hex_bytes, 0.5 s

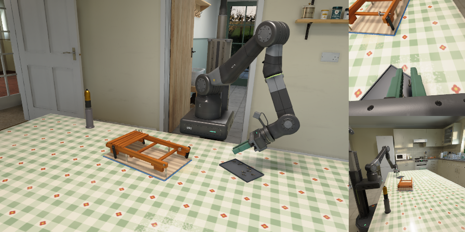R 266 445 930, -77 60 22, 31 5 95, 13. Base. Camera 504, 1 31 95, 100 -3 0

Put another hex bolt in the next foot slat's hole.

6C180286D822836742E1A800800800
